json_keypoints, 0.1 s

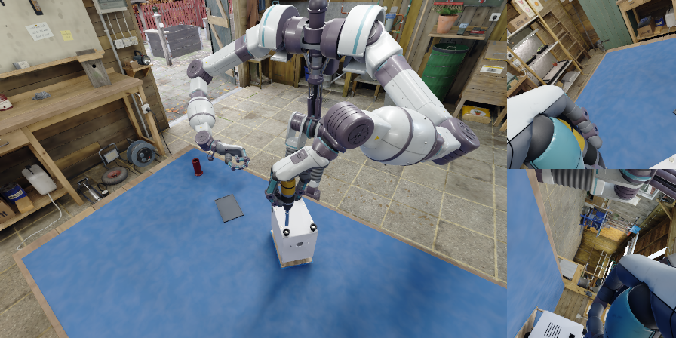R 463 -100 149, 52 83 -20, -84 54 5, 0, tips 25 50 133, 28 65 134, 9 55 81. L 675 260 356, 4 -2 -100, -75 66 -4, 25, tips 21 -34 153, 34 -76 154, 8 -83 155. Base. Camera 1087 481 843, -60 -49 -64, -60 80 -5
{"right": {"points": [400.0, -199.7, 172.6, 471.0, -105.4, 148.6, 454.2, -94.6, 149.7], "thumb": [24.6, 50.2, 132.6], "index": [27.9, 65.0, 134.3], "middle": [8.7, 55.2, 81.3]}, "left": {"points": [670.5, 262.7, 476.0, 658.3, 275.1, 355.1, 691.9, 245.4, 357.0], "thumb": [21.3, -34.0, 152.7], "index": [34.0, -75.6, 154.2], "middle": [8.1, -83.0, 154.5]}, "base": [0.0, 0.0, 0.000]}

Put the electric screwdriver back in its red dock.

{"right": {"points": [399.6, -199.7, 172.2, 470.9, -105.7, 148.3, 453.6, -94.5, 149.4], "thumb": [24.7, 52.2, 131.6], "index": [28.0, 63.9, 133.9], "middle": [8.7, 55.2, 81.4]}, "left": {"points": [670.2, 262.5, 476.7, 663.6, 270.0, 356.2, 686.0, 250.2, 357.5], "thumb": [22.9, -62.8, 143.6], "index": [32.6, -69.3, 152.3], "middle": [8.4, -62.9, 146.3]}, "base": [0.0, -0.1, 0.000]}
